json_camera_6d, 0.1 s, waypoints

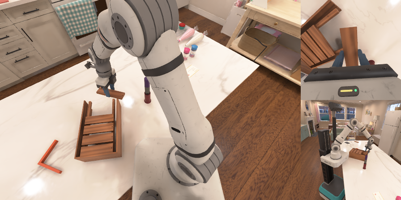R -218 -46 711, -4 64 77, 28 -73 63, 43. Base. Head 0 58. Camera 759, 0 -53 -85
{"arm": {"position": [-0.218, -0.046, 0.711], "rotation": [-0.960, -0.234, 0.151, 0.276, -0.729, 0.626], "gripper": 0.043}, "base": [0.000, 0.000, 0.000], "head": [0.001, 1.010]}

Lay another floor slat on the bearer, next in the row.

{"arm": {"position": [-0.235, -0.028, 0.703], "rotation": [-0.984, -0.149, 0.094, 0.174, -0.742, 0.648], "gripper": 0.033}, "base": [0.000, 0.000, 0.000], "head": [0.001, 1.010]}
